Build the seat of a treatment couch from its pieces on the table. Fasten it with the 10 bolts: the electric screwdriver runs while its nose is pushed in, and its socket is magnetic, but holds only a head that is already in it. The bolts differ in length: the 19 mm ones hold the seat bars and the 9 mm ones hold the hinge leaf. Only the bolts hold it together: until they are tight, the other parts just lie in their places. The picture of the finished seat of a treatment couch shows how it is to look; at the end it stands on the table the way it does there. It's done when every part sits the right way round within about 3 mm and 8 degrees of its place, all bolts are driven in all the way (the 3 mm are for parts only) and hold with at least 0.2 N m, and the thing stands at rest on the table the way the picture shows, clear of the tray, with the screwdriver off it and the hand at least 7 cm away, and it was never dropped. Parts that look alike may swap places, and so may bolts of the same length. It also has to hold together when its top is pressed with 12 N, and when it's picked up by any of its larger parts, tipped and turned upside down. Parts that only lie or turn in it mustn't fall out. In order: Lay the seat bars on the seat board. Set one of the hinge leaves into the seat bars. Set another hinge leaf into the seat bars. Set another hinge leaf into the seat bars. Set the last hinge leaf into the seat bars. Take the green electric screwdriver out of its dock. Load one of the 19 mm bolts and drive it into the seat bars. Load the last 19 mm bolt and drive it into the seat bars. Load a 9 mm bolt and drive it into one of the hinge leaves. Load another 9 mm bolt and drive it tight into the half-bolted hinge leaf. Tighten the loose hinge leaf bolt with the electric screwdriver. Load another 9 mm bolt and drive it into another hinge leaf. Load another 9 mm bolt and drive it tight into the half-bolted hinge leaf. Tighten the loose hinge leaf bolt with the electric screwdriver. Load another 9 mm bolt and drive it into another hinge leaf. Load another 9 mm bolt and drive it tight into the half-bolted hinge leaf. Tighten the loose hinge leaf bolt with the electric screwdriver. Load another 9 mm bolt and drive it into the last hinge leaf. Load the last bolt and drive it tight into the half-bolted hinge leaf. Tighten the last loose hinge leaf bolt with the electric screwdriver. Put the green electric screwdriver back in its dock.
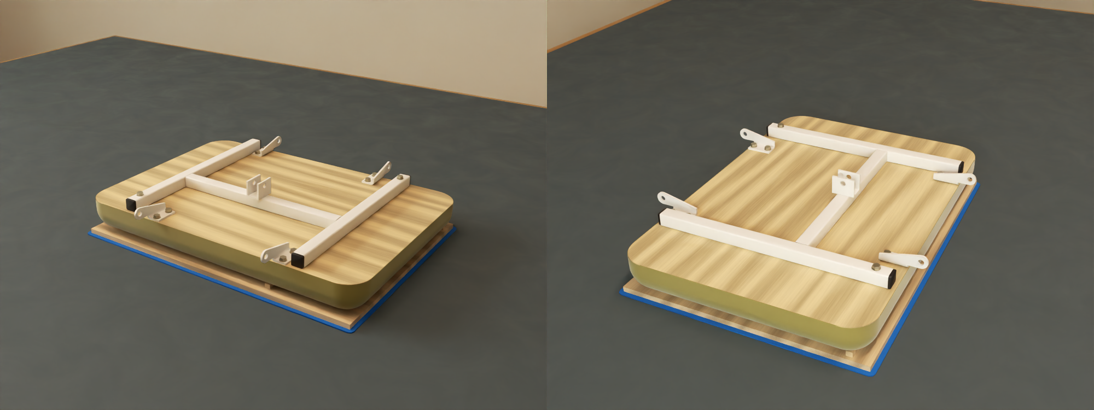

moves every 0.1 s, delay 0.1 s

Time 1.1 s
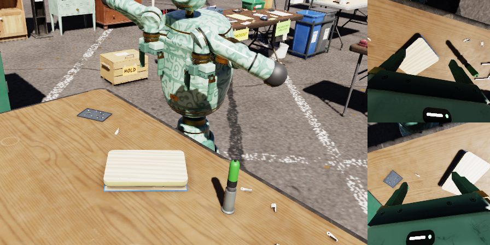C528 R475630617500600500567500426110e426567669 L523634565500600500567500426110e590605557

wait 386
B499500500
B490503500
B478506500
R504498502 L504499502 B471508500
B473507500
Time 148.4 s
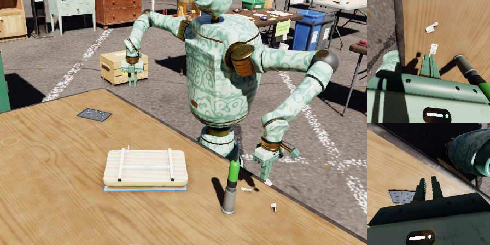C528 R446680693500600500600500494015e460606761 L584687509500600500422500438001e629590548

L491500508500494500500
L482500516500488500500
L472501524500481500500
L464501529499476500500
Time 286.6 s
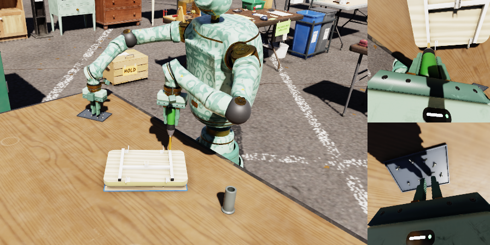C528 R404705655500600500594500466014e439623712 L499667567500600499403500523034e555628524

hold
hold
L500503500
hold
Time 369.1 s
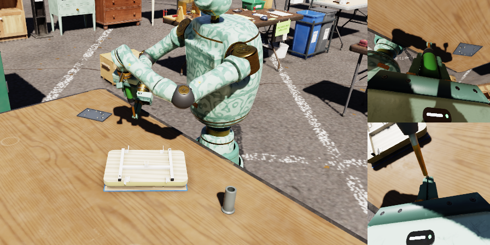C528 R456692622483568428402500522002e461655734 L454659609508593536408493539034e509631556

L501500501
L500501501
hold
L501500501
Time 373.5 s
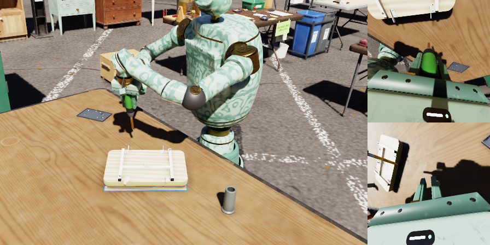C528 R450686634485576437445546570014e461651740 L457659580506597525403499525034e519627542

R482503508501544467500 L506501445493499501500
R482503509501545469500 L507501446493500501500e516501488
R482503508501546470500 L508501447493500501500
R482503509501547472500 L507501447493499501500
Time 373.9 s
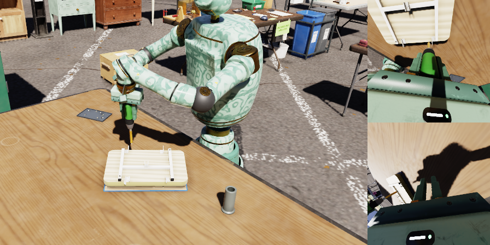C528 R442687637487584448522554581014e460652737 L460660557504599516403500524034e526625536

R482502509502547473500 L506500445493499502500
R483502509502548475500e495499490 L506500445493499502500
R482502509502549477500 L507500447494500502500
R482503509502550478500 L506501455494500501500
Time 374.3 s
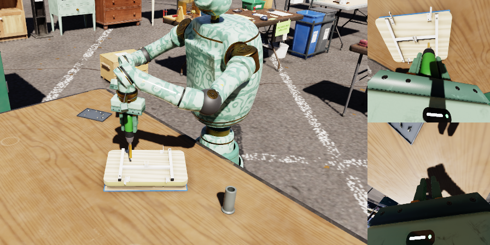C528 R435689641489590458584531544014e457651733 L462660534502600506403500523034e531625533

R482503508502551479500 L505503463495500501500
R482503509503551481500 L502505475
R483502509503551482500 L501507485
R483502509503552484500 L500505494
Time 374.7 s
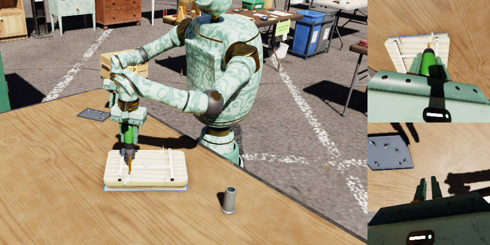C528 R427690644490595470597502474014e454649729 L464662518500600501403500523034e532626532

R483503509504553486500
R483505509504553488500e493496488
R484506508504554489500
R485507508504553491500
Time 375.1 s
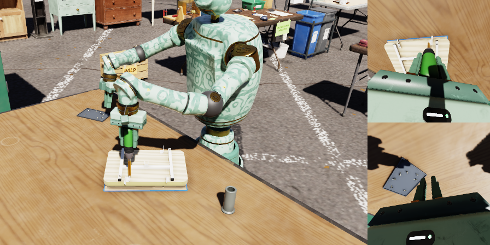C528 R420692648492598482551488415014e451647724 L464664516500600500403500524034e532627532

R485507508505554493500 L501498501
R486508508505554494500
R486509508505554496500
R486511508505554498500
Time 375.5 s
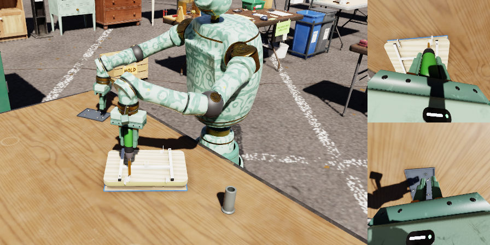C528 R414695651494600494475493404014e448644719 L464664516500600500403500524034e532627532

R487511507506553500500e498500484
R488510507505547501500
R491510506504539502500
R494512504503526502500
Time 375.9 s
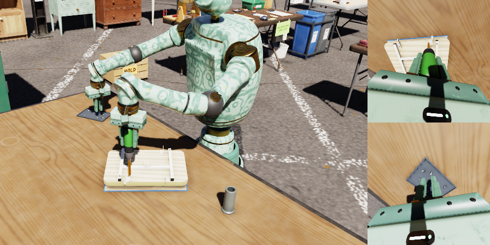C528 R408700653496600506416500446014e447644713 L464664516500600500403500524034e532627532

R497513502502513501500
R499509500
R500503500500501501500
hold
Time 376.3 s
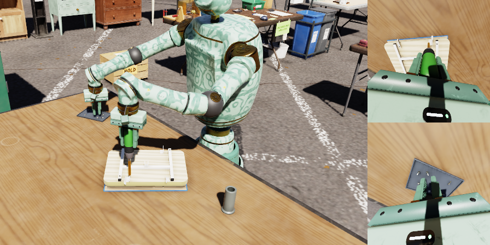C528 R406705654497599510405501469014e447645709 L464664516500600500403500524034e532627532

L501498500499499500500
hold
hold
hold
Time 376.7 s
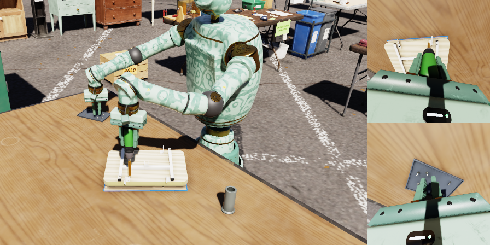C528 R406705654496599510405500469014e447645710 L464664516500600499403501523034e532627532

hold
L500499501
hold
hold
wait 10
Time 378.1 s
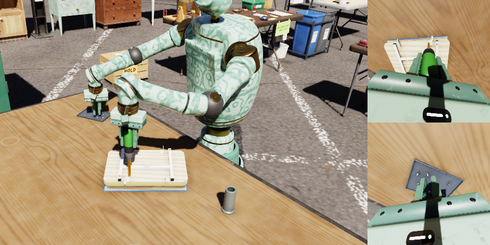C528 R406705654496599510405500469014e447645710 L464664516500600500403501523034e532627532

hold
hold
hold
hold
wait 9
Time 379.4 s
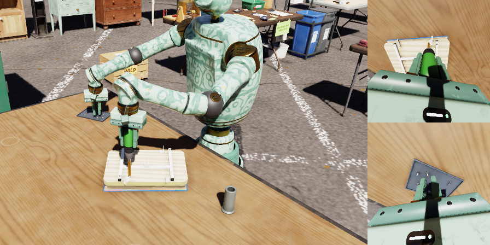C528 R406705654496599510405500469014e447645710 L464664516500600500403501523034e532627532

hold
hold
hold
hold
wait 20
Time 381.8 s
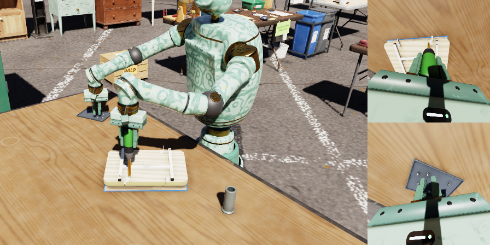C528 R406705654496599510405500469014e447645710 L464664516500600500403501523034e532627532

hold
hold
hold
hold
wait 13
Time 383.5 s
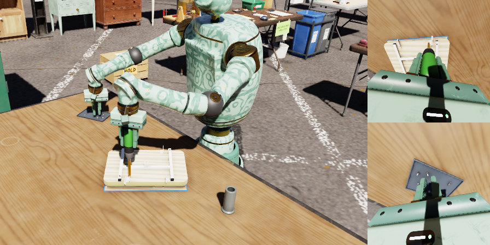C528 R406705654496599510405500469014e447645710 L464664516500600500403501523034e532627532

hold
hold
hold
hold
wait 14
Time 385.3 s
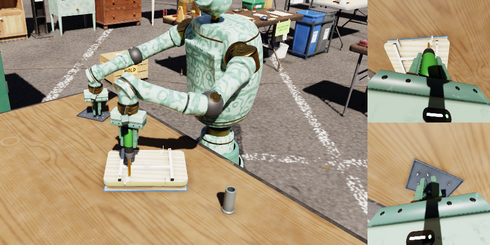C528 R406705654496599510405500469014e447645710 L464664516500600500403501523034e532627532

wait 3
L500499500
L498500500
L498501501
L498501501
